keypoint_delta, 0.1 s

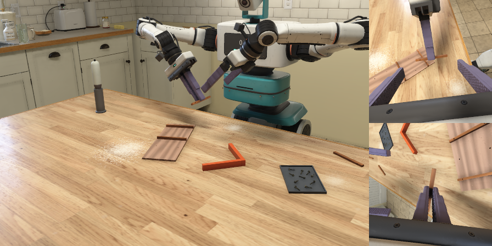R 43 393 1296, 49 78 -40, -59 63 50, 8. L 102 327 1243, -55 71 45, 64 1 77, 126. Base. Camera 1275, -1 35 94, 100 3 0

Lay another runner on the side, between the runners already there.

R500500500497503502503497498 L494513505498495503498497503 B500500500
